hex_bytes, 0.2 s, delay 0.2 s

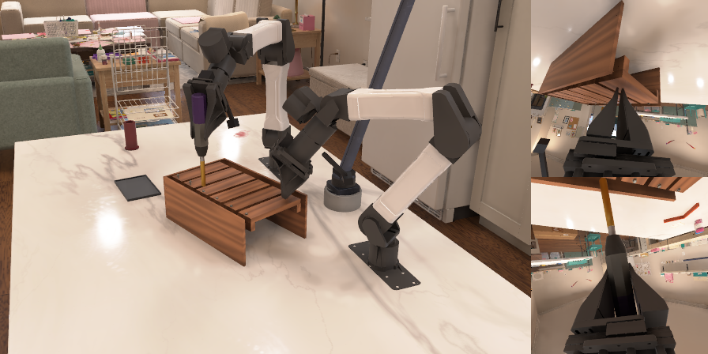R -149 428 1240, -31 52 -79, 93 0 -37, 30. L 47 558 1200, -62 78 6, -10 0 -100, 5. Camera 1443, 0 40 92, 100 0 0

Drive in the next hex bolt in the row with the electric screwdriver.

8017DE7FB815808823BBF800800800800800800EDF
